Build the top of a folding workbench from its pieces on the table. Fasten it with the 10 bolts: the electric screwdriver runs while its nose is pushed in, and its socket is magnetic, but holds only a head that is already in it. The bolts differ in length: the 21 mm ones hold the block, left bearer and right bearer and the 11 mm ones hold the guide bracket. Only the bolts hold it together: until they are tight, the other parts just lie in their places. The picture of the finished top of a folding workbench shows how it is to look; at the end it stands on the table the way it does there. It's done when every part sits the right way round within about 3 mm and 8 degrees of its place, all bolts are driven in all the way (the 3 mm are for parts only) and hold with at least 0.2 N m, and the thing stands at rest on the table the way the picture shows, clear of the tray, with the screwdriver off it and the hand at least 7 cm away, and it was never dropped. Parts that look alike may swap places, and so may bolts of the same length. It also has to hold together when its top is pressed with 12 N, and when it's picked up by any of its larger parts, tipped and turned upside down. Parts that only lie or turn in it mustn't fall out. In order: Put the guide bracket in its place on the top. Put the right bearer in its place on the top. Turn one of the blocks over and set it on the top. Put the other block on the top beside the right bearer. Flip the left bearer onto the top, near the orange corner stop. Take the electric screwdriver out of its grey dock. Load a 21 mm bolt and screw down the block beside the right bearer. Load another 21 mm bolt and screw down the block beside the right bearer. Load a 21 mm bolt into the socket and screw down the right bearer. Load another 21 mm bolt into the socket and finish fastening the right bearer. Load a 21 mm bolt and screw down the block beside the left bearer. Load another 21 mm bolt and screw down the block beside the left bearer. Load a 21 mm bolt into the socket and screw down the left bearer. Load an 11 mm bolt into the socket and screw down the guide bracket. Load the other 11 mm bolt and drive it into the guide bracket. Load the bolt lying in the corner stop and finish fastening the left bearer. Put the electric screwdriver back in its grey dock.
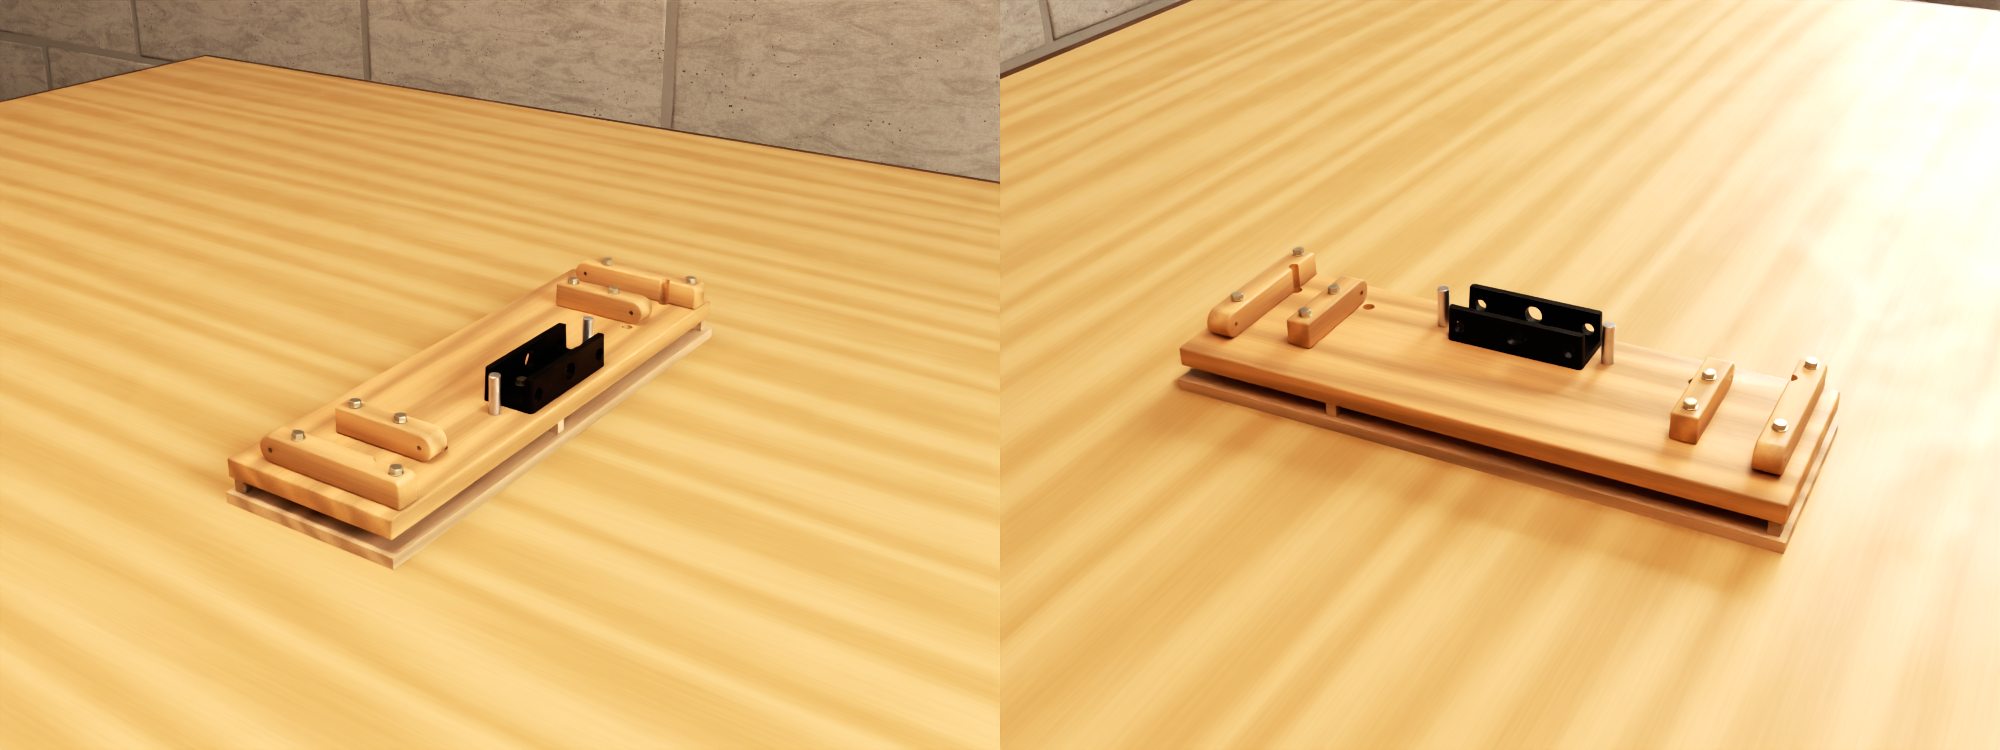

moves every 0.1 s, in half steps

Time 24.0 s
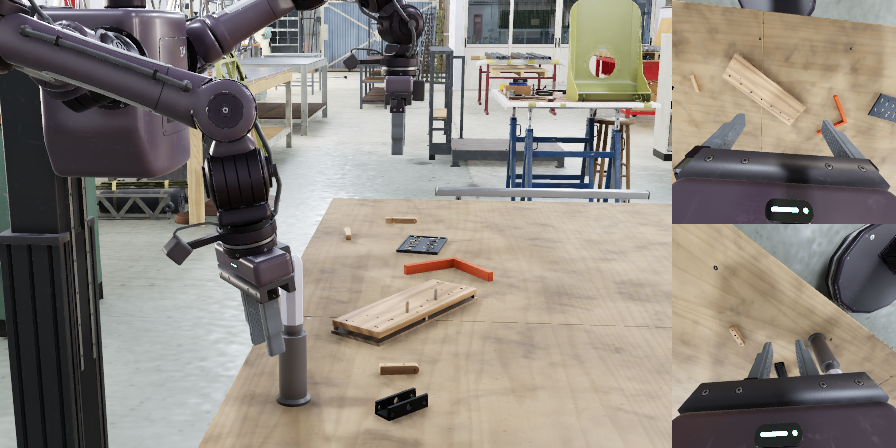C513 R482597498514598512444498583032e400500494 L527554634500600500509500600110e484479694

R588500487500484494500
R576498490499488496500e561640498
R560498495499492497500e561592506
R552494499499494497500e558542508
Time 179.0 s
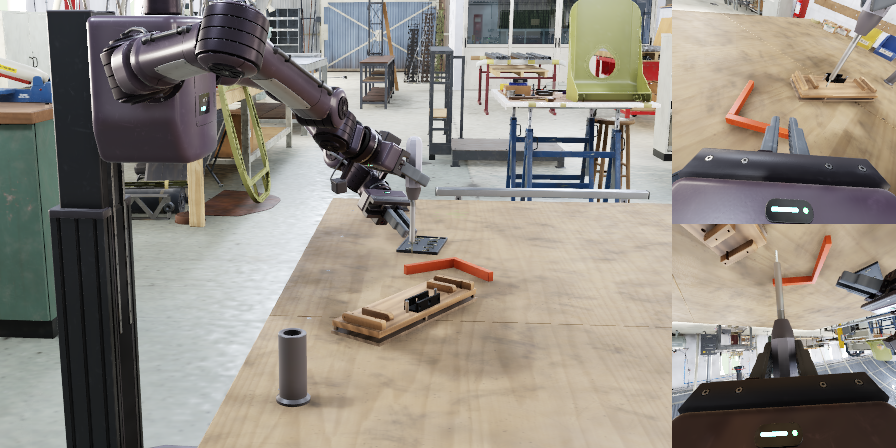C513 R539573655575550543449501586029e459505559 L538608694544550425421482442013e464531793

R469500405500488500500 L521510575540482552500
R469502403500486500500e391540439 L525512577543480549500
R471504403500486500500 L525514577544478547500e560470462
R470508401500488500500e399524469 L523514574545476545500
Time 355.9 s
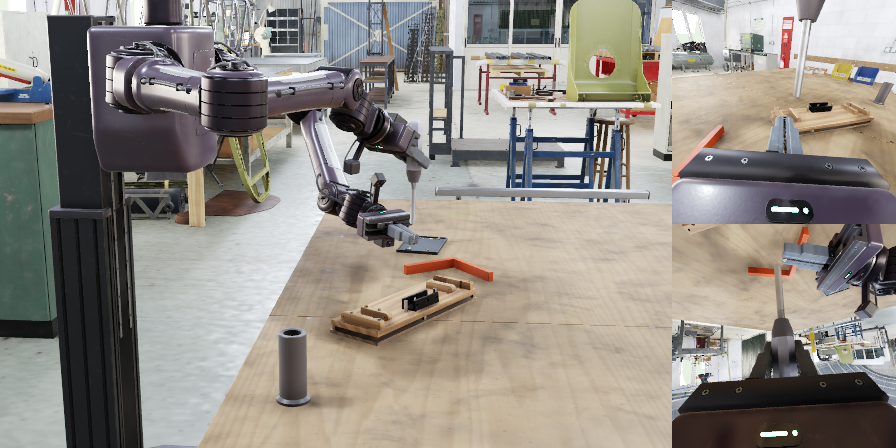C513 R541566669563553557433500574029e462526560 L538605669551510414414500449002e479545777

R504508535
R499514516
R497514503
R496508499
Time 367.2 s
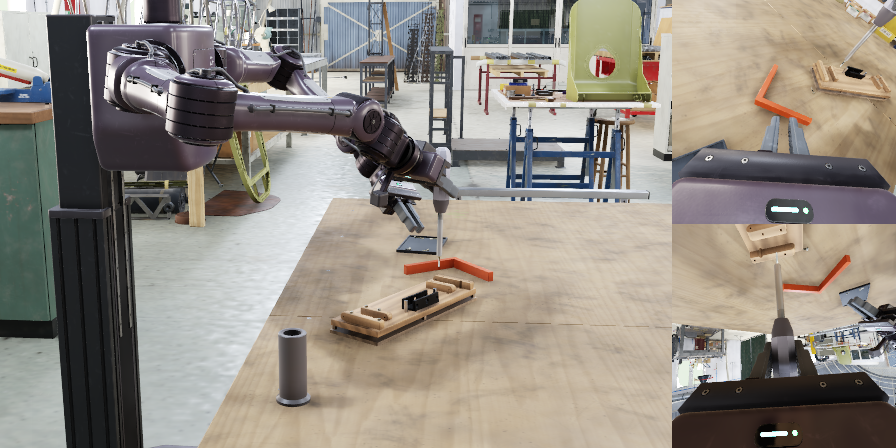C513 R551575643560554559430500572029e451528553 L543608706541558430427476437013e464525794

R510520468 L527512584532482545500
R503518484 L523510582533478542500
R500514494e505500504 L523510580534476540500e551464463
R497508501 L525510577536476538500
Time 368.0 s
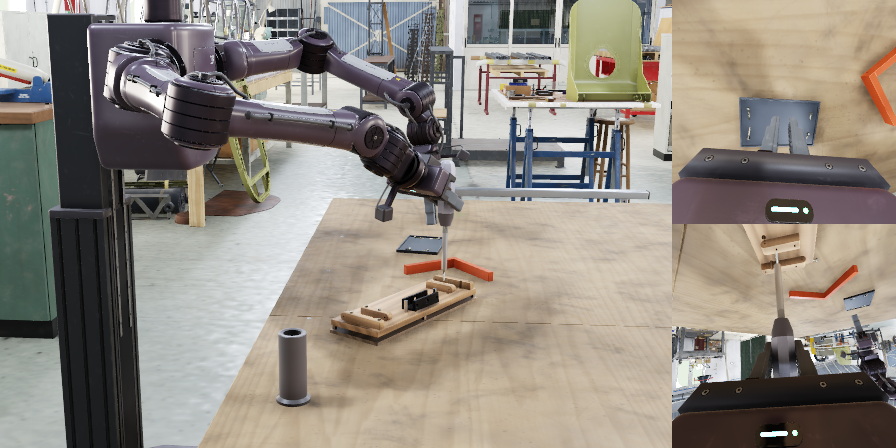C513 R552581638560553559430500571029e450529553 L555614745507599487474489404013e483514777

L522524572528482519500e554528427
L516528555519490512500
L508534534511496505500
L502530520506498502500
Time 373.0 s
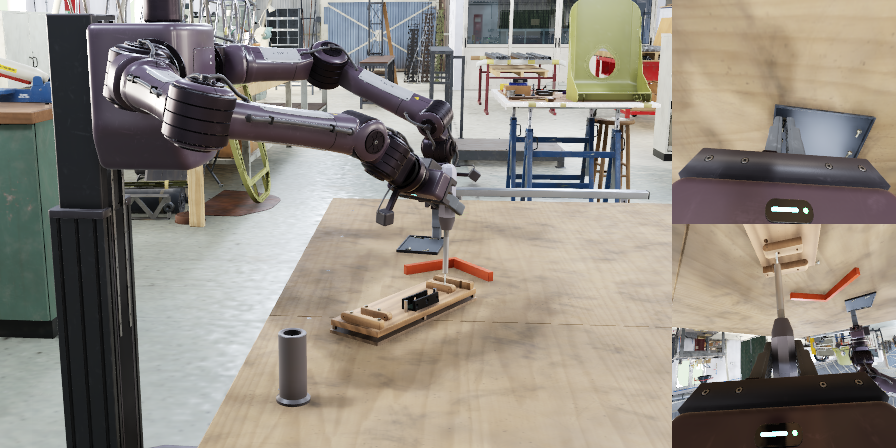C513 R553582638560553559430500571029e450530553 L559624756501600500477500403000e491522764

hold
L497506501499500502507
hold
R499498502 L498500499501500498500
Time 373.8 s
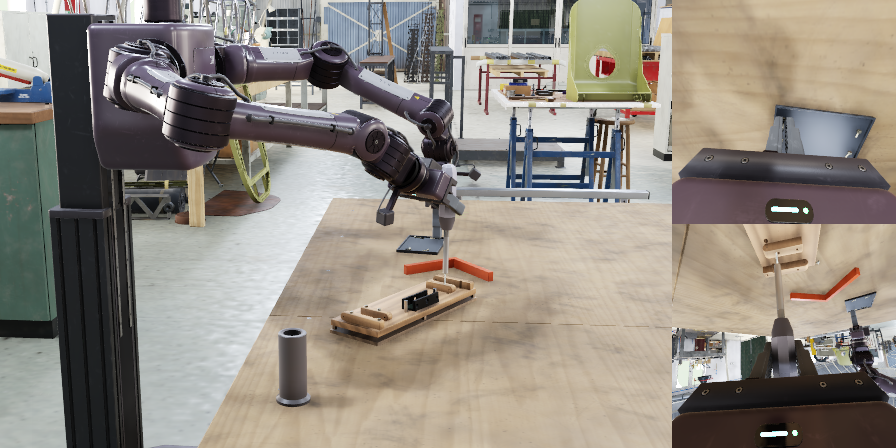C513 R553582638560553559430500571029e450530553 L559625756501600500477500403004e491522764

hold
hold
hold
hold
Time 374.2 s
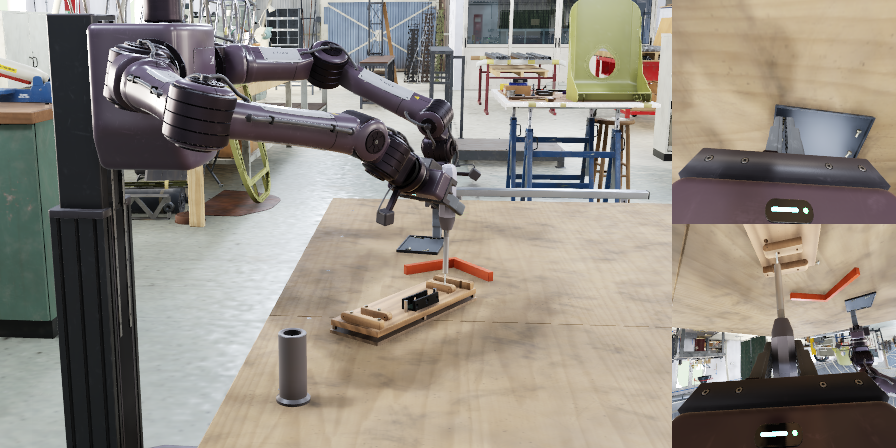C513 R553582638560553559430500571029e450530553 L559625756500600500477500403004e491522764

hold
hold
hold
hold
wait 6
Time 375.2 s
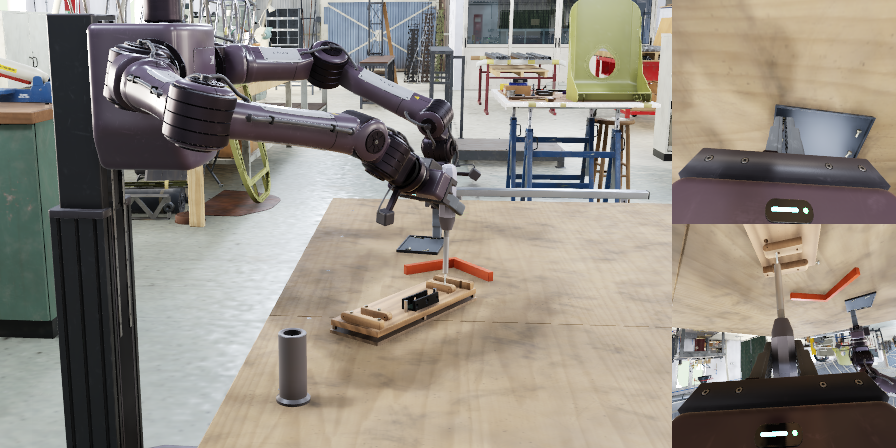C513 R553582638560553559430500571029e450530553 L559625756500600500477500403004e491522764

L498500499500500500509
hold
hold
hold
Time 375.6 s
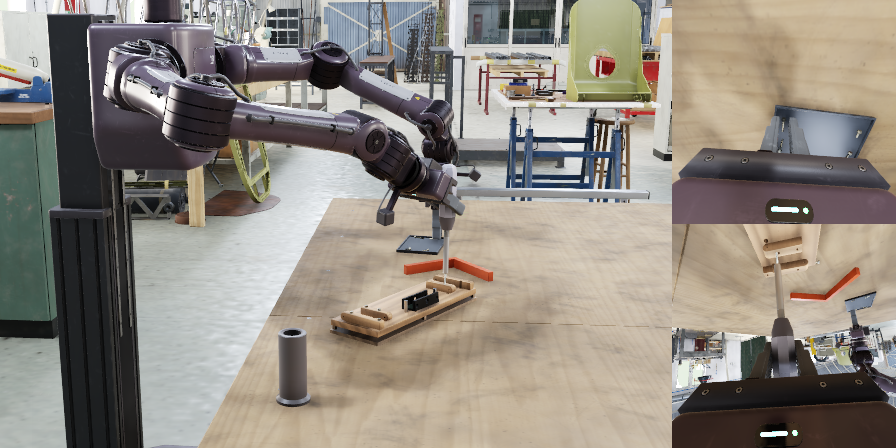C513 R553582638560553559430500571029e450530553 L559625756500600500477500403013e492522764

L496492499
R497496501 L496476499
L496466499
R497498501 L496466499
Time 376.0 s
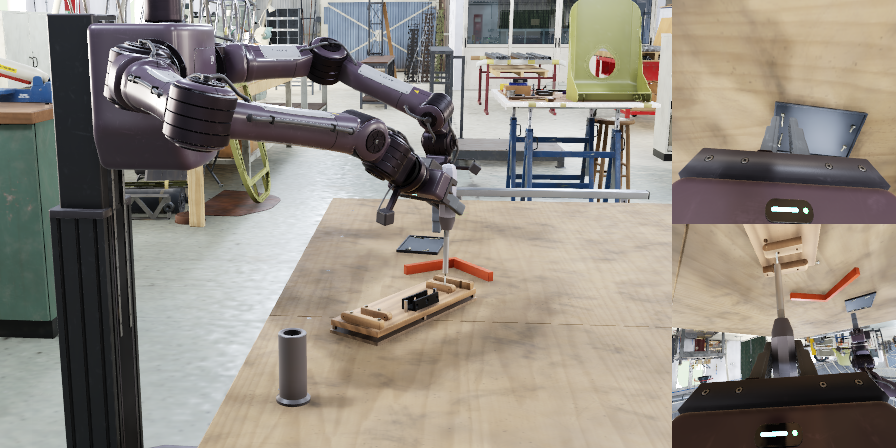C513 R553582638560553559430500571029e450530553 L559620756500600500477500403013e491520765

R498500499 L496478501
L496504501499500502500
L497522501
R497502501 L500524500
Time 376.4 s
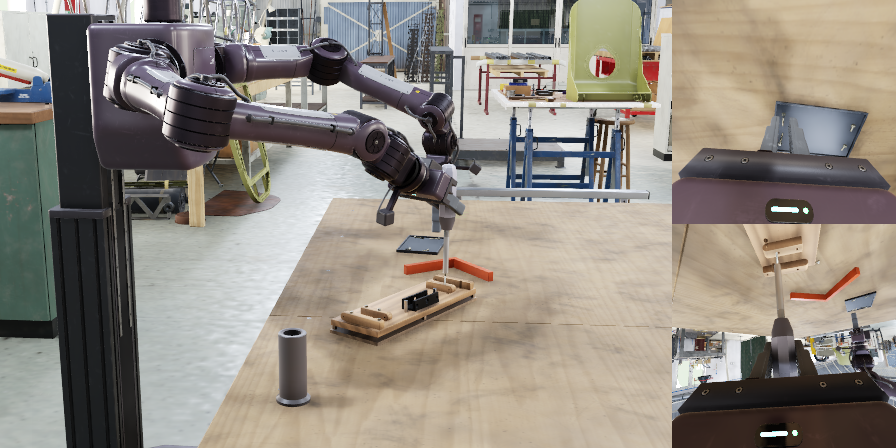C513 R553582638560553559430500571029e451530553 L559622756499600500477500403013e491520765

L498518499
hold
hold
hold
hold
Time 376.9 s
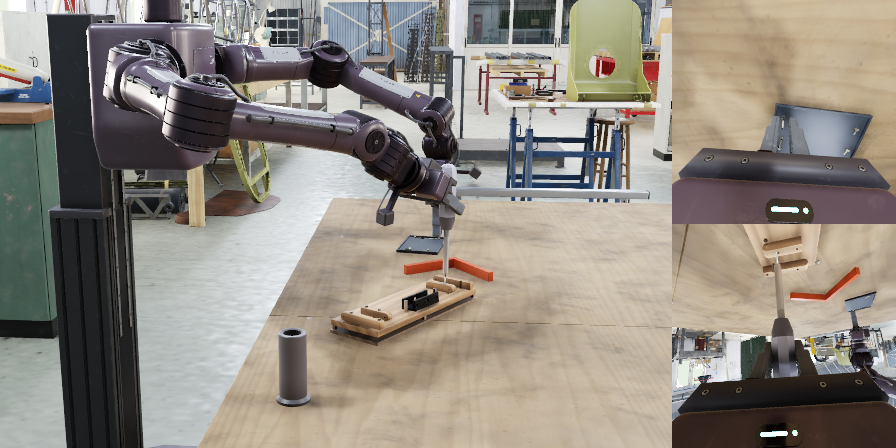C513 R553582638561553559430500571029e451530553 L559623756500600500477500403013e492521764

hold
hold
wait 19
R496498501 L497502501
R495494503 L497508501500498500500
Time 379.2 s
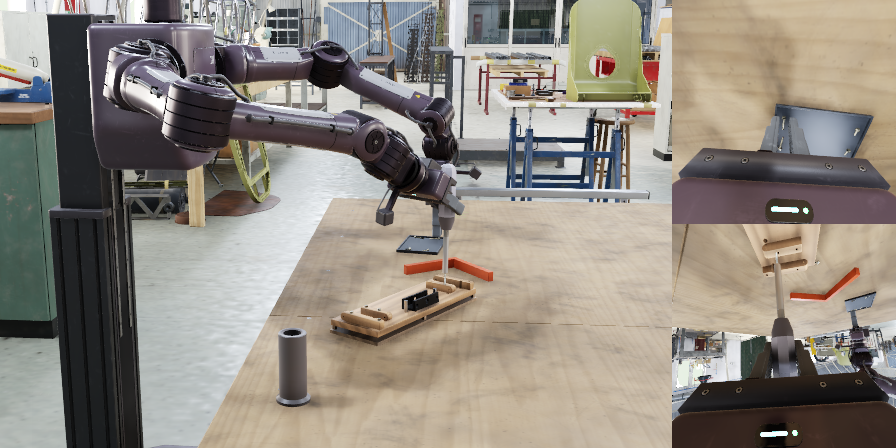C513 R553582638560553559430500571029e450530553 L559624756500600500477500403013e492522764

R494494505 L498510499
L498504499
L496500501
R498496499 L496500501501500498494
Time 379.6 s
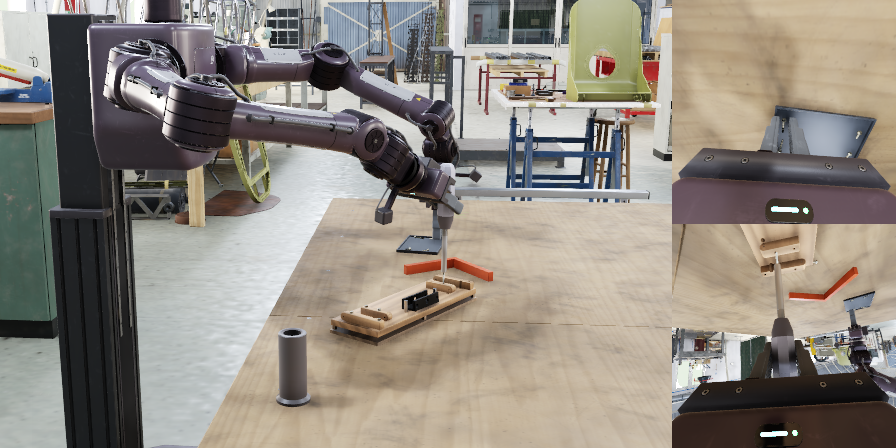C513 R552582639560553559430500571029e450530553 L560625756500600500477500403013e492523763

R498498499
hold
R498498499
hold
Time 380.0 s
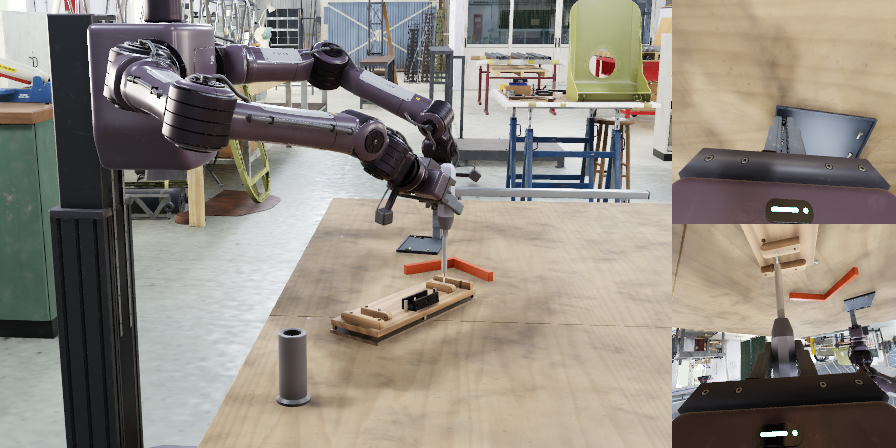C513 R553582638560553559430500571029e450530553 L559625756500600500478500403007e492522764

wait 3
R498498499
R498500499
hold
R497500501
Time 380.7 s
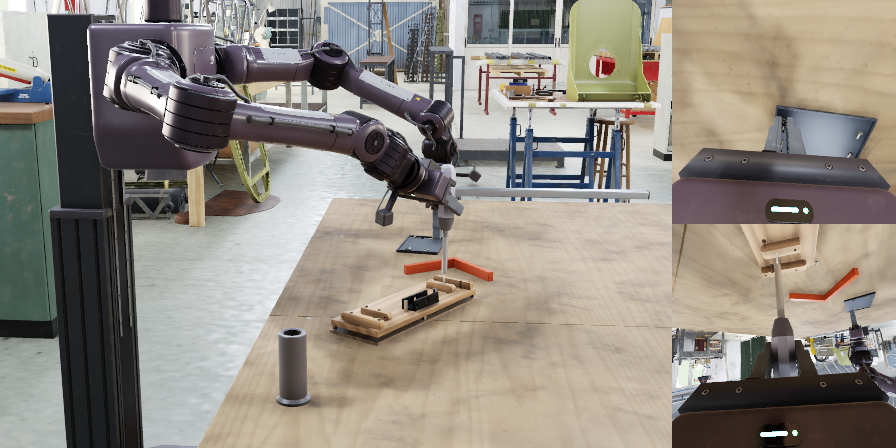C513 R553583638560553559430500571029e450530553 L559625756500600500478500403007e492522764

R497500501
hold
hold
hold
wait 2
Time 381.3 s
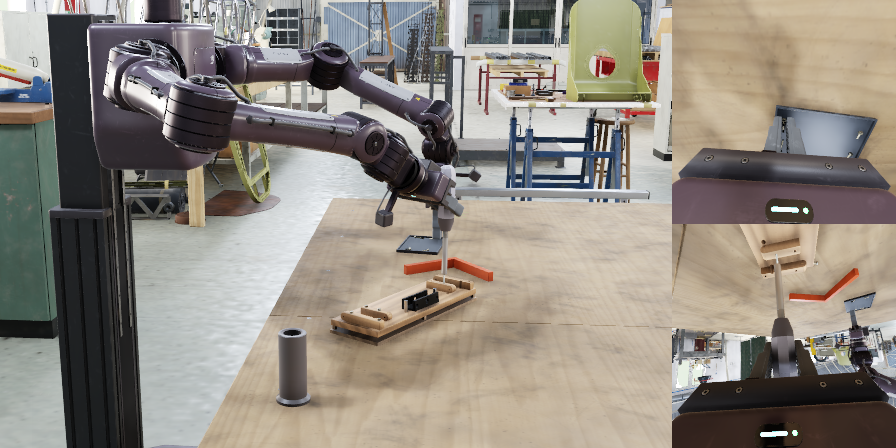C513 R553583639560553559430500571029e451531553 L559625756500600500478500403007e492522764

R496502499 L497500495
R498508499 L496500492
R498510499 L493500487
R498506499 L494500486
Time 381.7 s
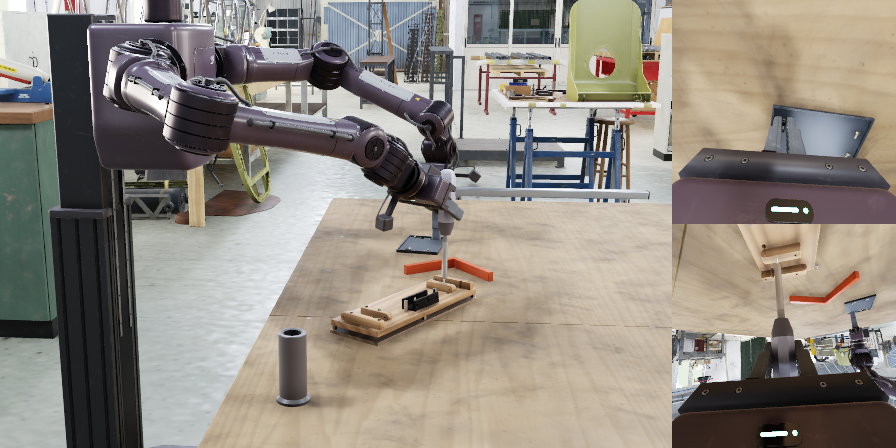C513 R553585639560553559430500571029e451531553 L559625755500600500478500403007e492522764

R496504499 L495500490
L495500494500500500506
hold
R497498501
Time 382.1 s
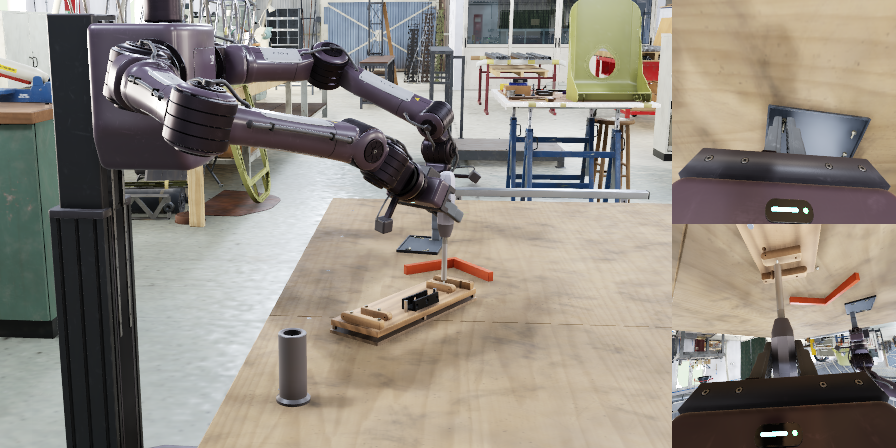C513 R552586638560553559430500571029e451532553 L559625754500600500477500403007e492522764

hold
hold
hold
hold
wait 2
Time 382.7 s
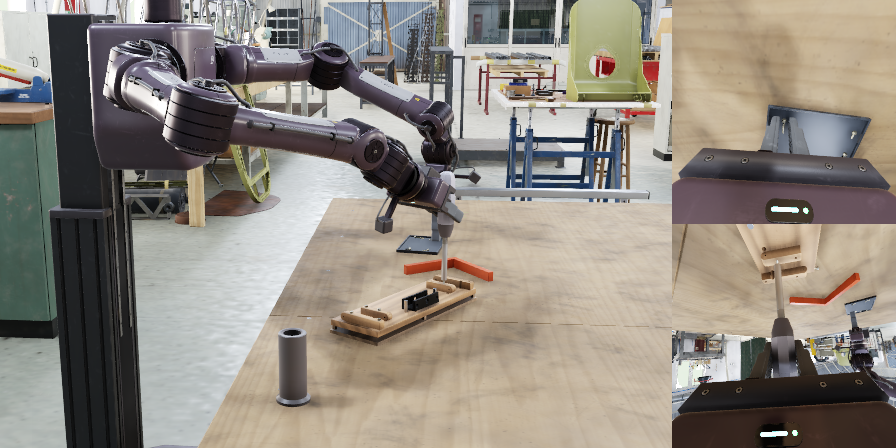C513 R553586639560553559430500571029e451532553 L559626754500600500477500403013e492522764

hold
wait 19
R496498499 L494498500
R494500498 L489496501500502500500
R494504498 L487498502500504500500
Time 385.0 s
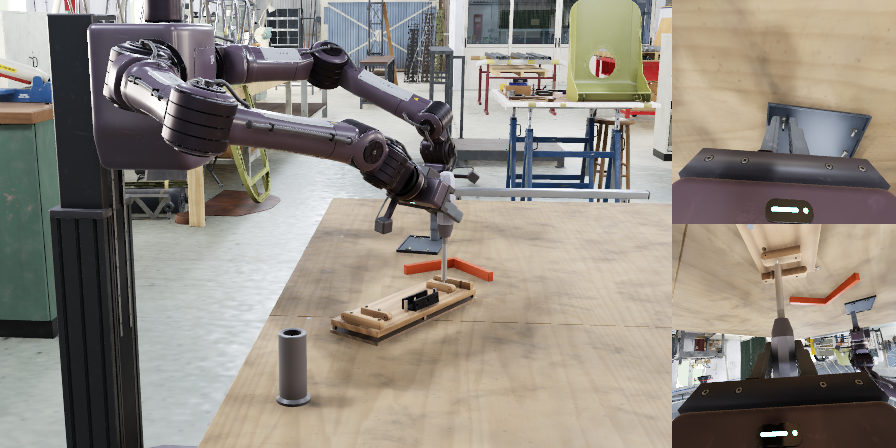C513 R552586638561553559430500571029e450532553 L558625754500600500476500403013e491522765

R494510498 L487500502
R494514498 L489504503
L496506501
L498506499
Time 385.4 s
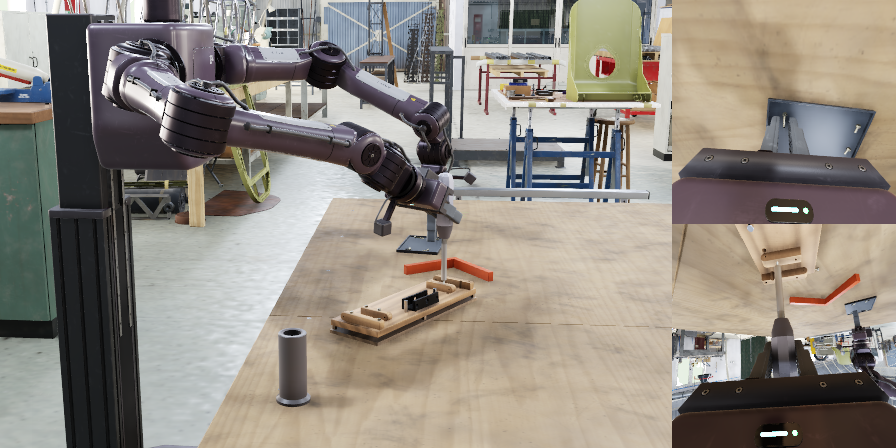C513 R552587638561552559430501571029e450532553 L556626754500600500476500403013e490522766

hold
R496512499
L498504499500500500494
hold
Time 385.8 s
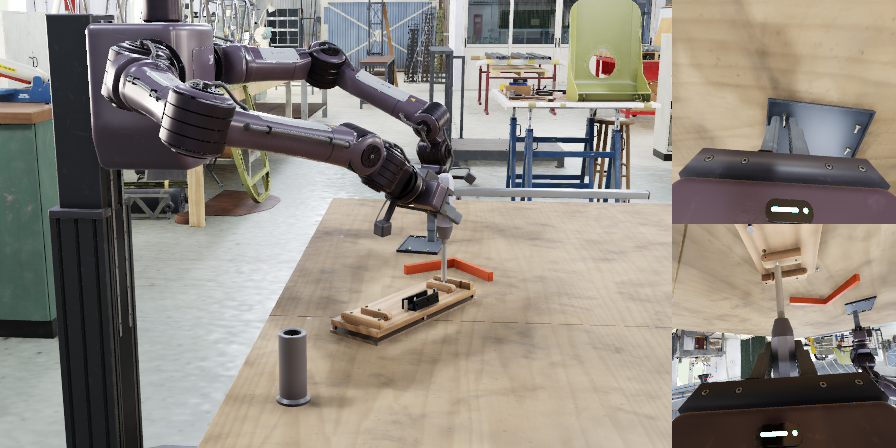C513 R552587638561552560430501571029e450532553 L556626754500600500476500403013e490522766

hold
hold
hold
hold
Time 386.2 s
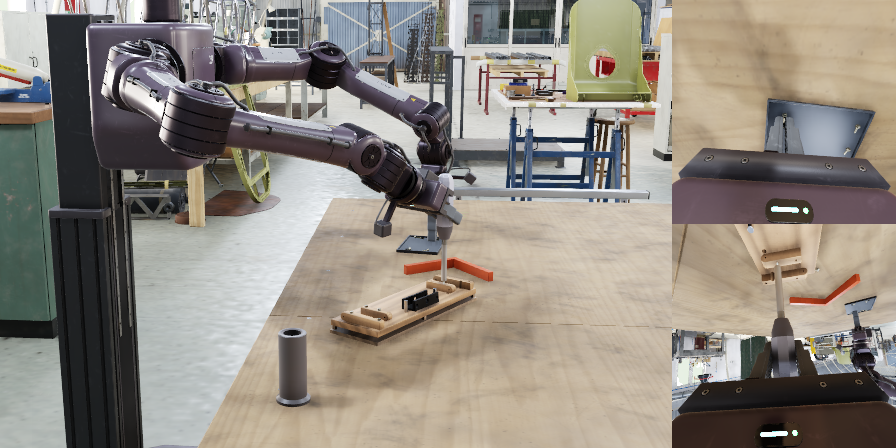C513 R552587638561552560430501571029e450532553 L556626754500600500476500403003e491522766

hold
hold
hold
hold
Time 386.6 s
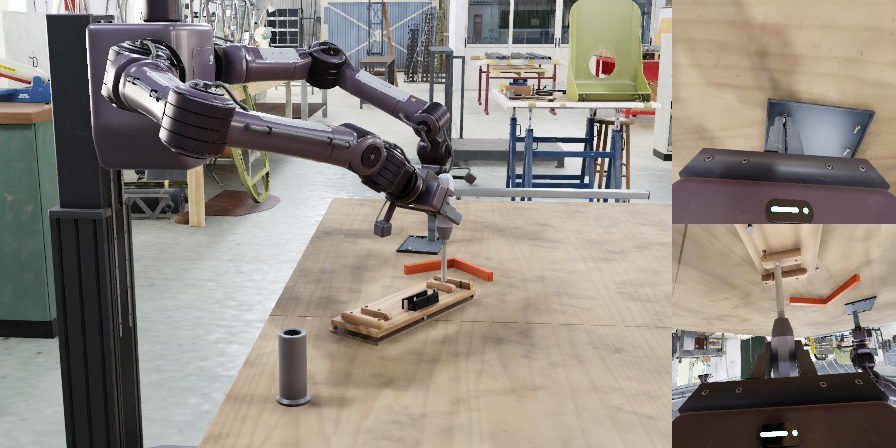C513 R552587638561552560430501571029e450532553 L556626754500600500476500403003e491522766

hold
L500504500
L504504499
L507504498
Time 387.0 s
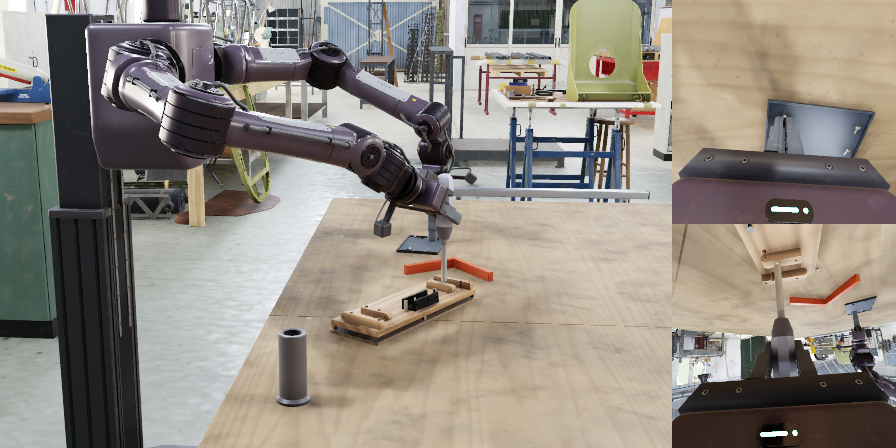C513 R552587638561552560430501571029e450533553 L557626754500600500476500403003e491522765

L507504498
L507504498
L504504499500502500495
hold
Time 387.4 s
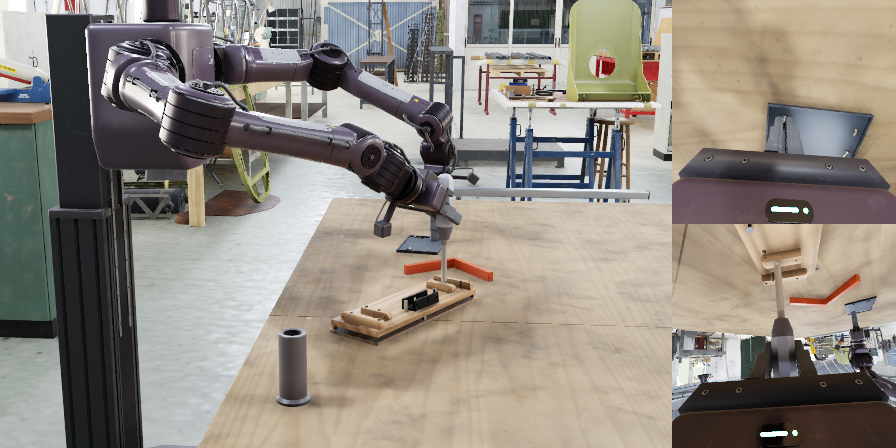C513 R552587638561552560430501571029e450533553 L558626754499600500475500403003e492523764

R496510499
hold
hold
hold
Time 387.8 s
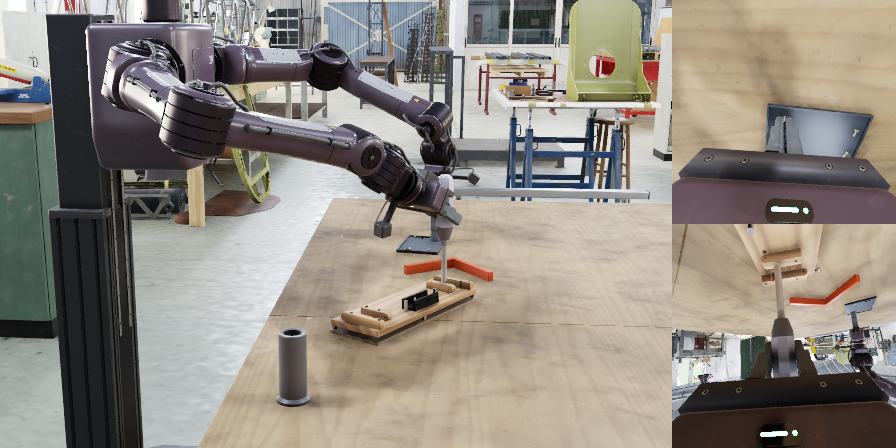C513 R552587638561552560430501571029e450533553 L558626754500600500475500403002e492523764

hold
hold
hold
hold
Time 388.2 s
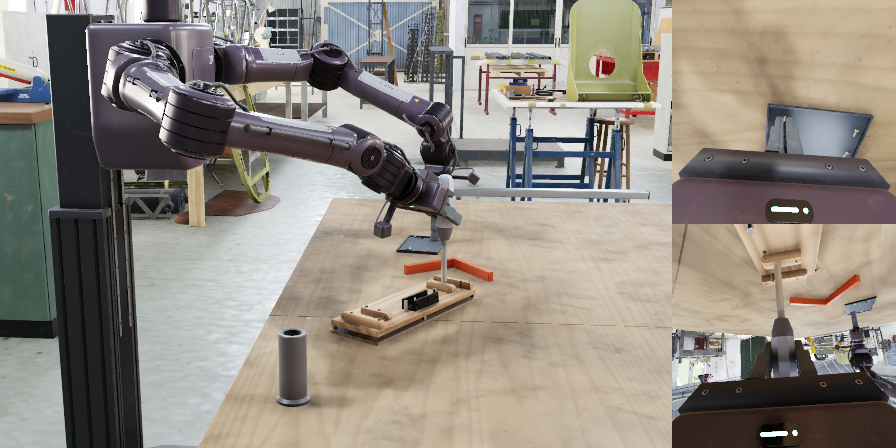C513 R552587638561552560430501571029e450533553 L558626754500600500475500403002e492523764

hold
hold
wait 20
L498498499
L496480499
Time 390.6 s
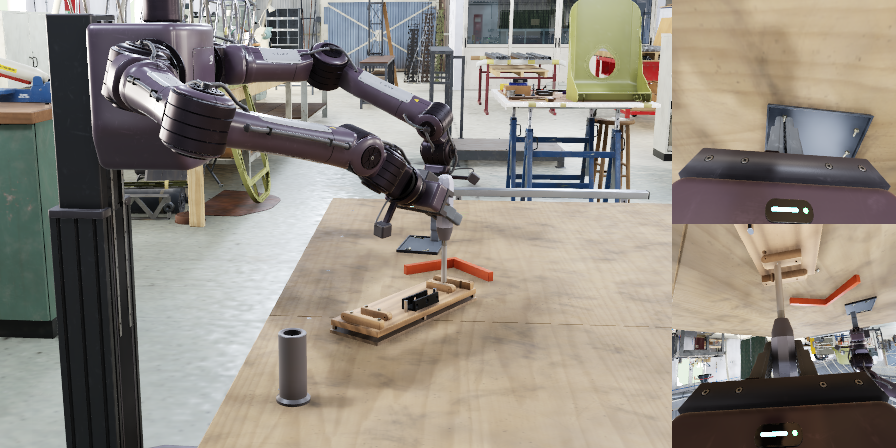C513 R552587638561552560430501571029e450533553 L558626754500600500475500403002e492523764

R494508498 L495462490497500497500
L490450465491504495500
R494508498 L484454443482510490500
L480464423472518481500
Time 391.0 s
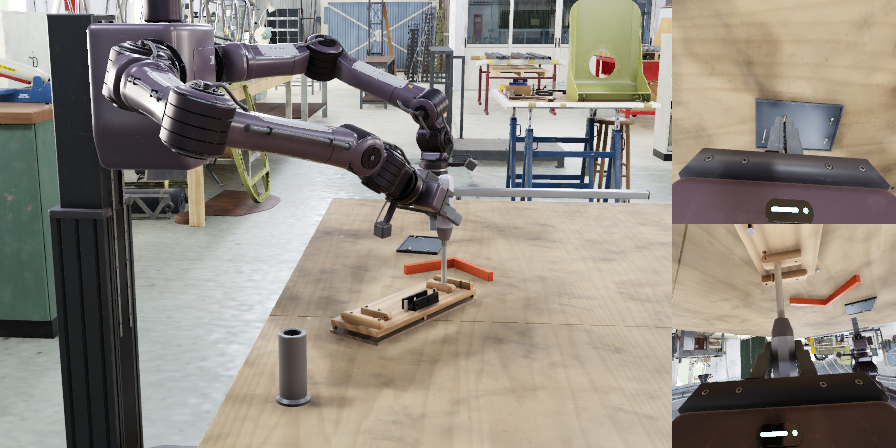C513 R552587638561552560430501571029e450533553 L556617747504600493471494404002e488517771

R496510499 L478472416465524472500
L479476412460526467500
R496510499 L480482410459526464500e446518554
L478488409459526462500
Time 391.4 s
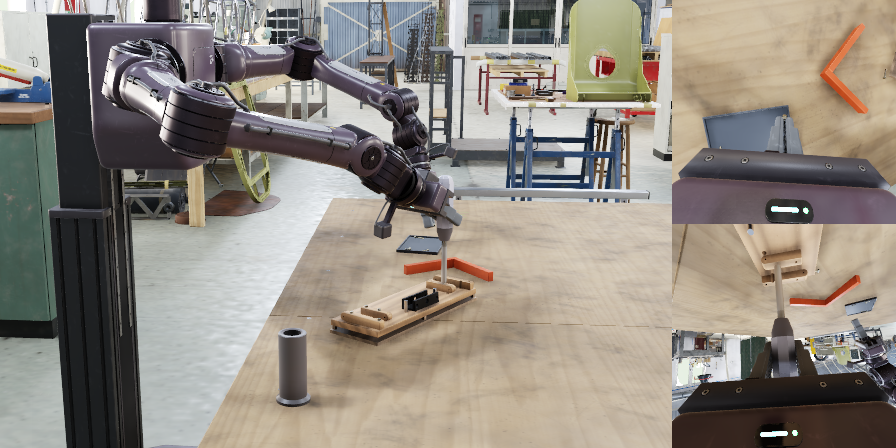C513 R552588638561552559430501571029e450532553 L552612727522590463450478416002e475519786

R497510497 L478490409460524460500
L478490409463522457500
L480488410464520453500
R495510496 L481488412464518453500
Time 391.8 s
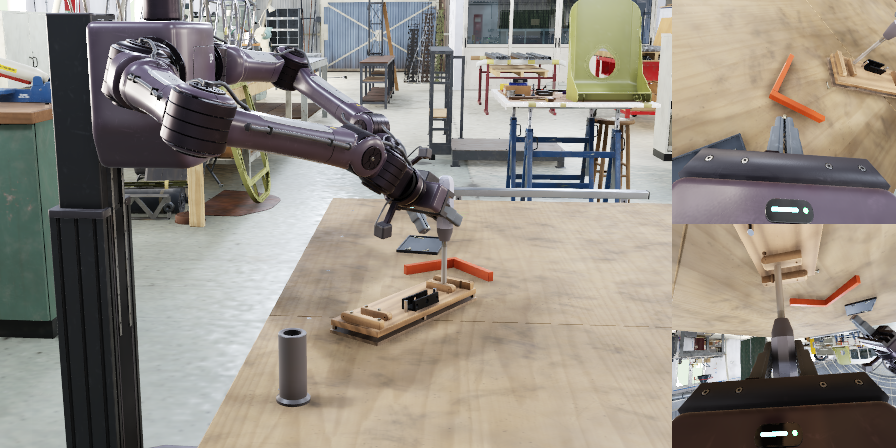C513 R552588638561552560430500571029e450532553 L547610707538566435429475434002e467526792

L481488412465516451500
R494510498 L482488411467514450500
L479490412469510451500e529558467
L477492413472508454500
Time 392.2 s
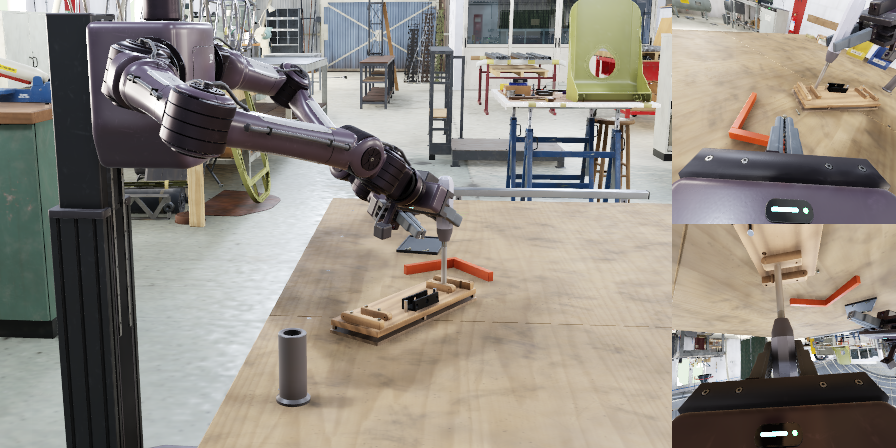C513 R552588638561552559430501571029e450533553 L543607688548531418416489447002e469537788

R494510498 L477494420478504464500
R494510498 L479494433484502476500
L483494447491502487500
L488496463498500493500
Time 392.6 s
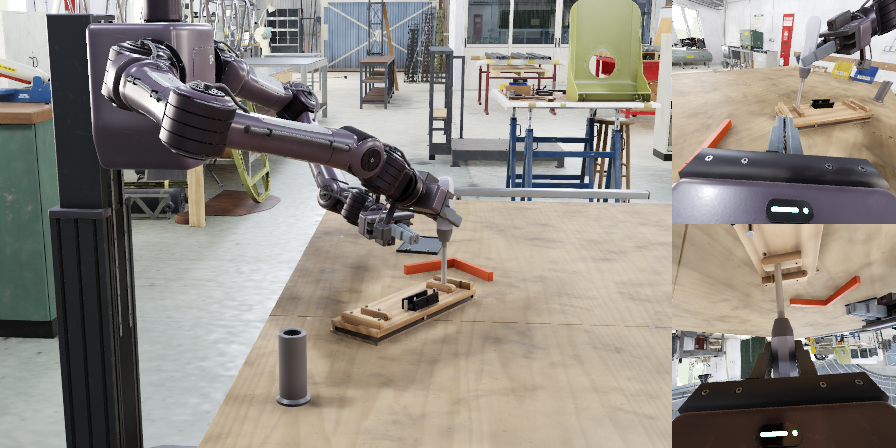C513 R552588638561552560430501571029e450533553 L539606674550511414414498450002e473548780

R496510499 L493496475499500497500
hold
R496510499499502502500
hold
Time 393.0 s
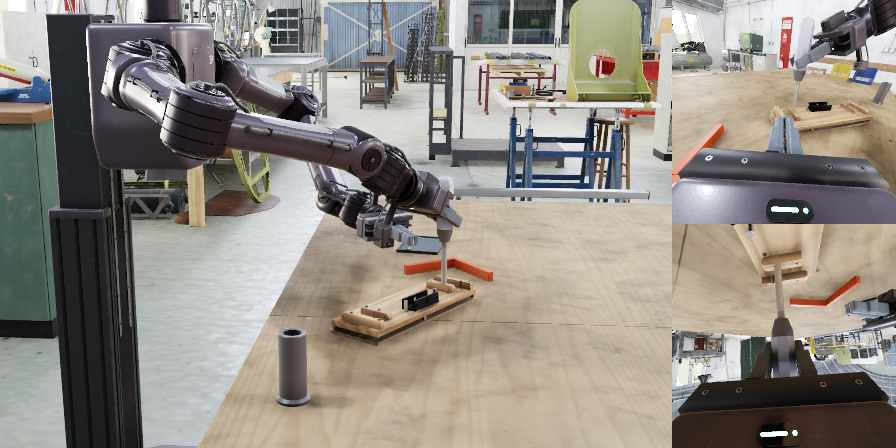C513 R552588638561552560430500571029e450533553 L538605670550510414414499450002e474549779

hold
hold
hold
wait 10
R499506504497500503500
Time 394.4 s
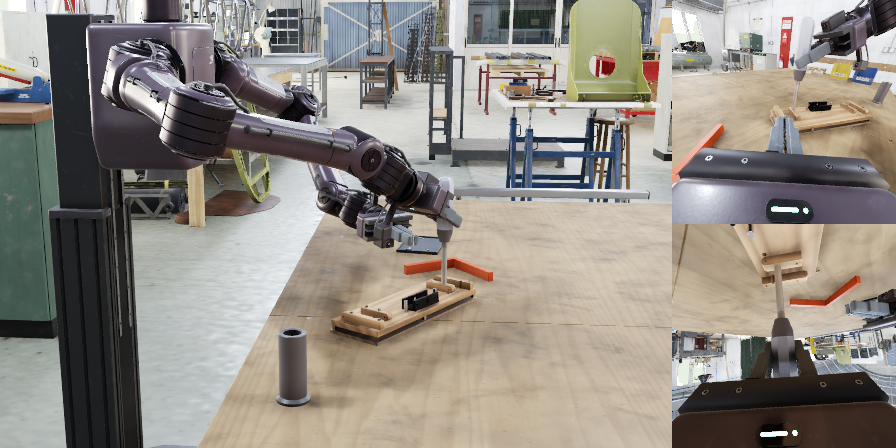C513 R552588638561552560430500571029e450533553 L538605670550510414414499450002e474549779

R504500508494500506500
R510502514488500511500
R515506519483500516500
R516510524480502517500
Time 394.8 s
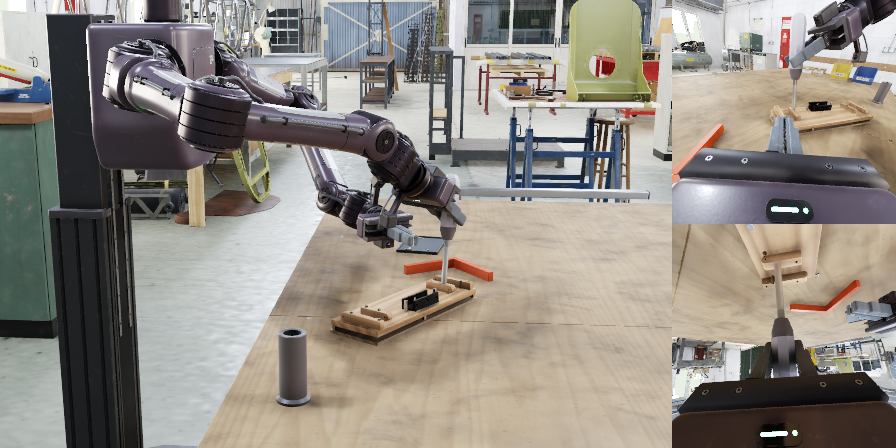C513 R555588641556563554430501571029e457530557 L538606670550510414414499450002e474549779

R516512524478502516500
R516512524478500516500
R516512524479500514500e557476559
R509502518486500510500
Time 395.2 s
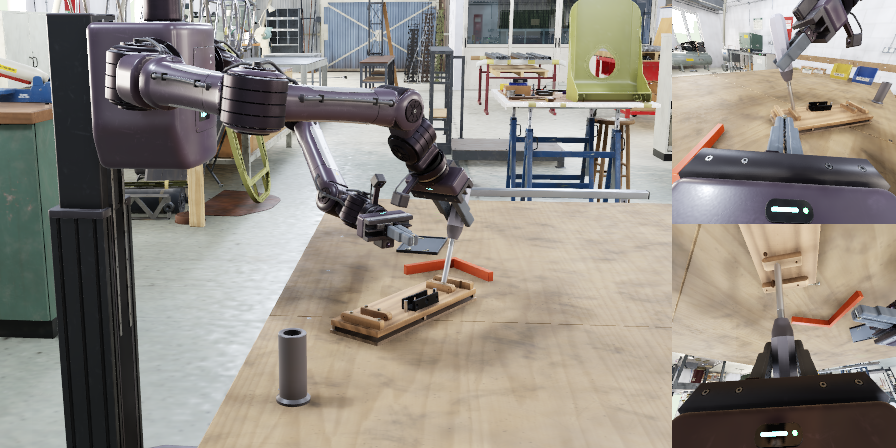C513 R559590646546578541430504571029e470525568 L538605670550510414414499450002e474548778

R503486509
R493466508503500497500
R485446521506500494500
R472440537512502489500
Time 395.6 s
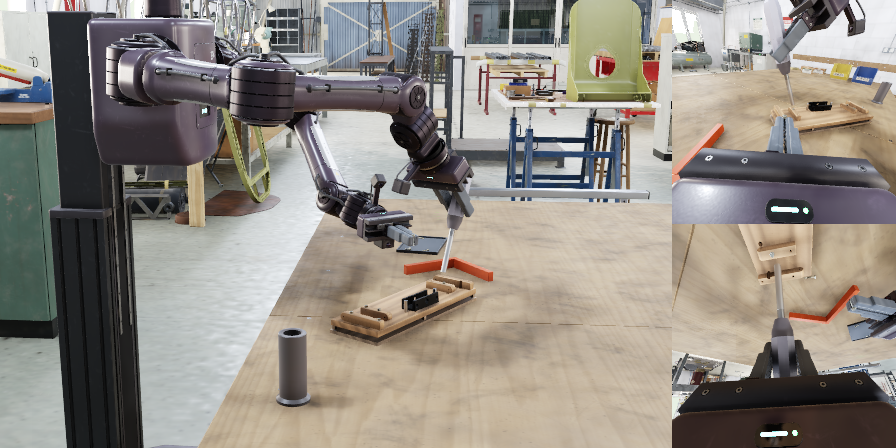C513 R558585649547578542430504571029e471523569 L538605669550510414414499450002e474548778

R459438552517502484500
R448440559522502482500e478508476
R445444563525504480500
R448454559522502482500
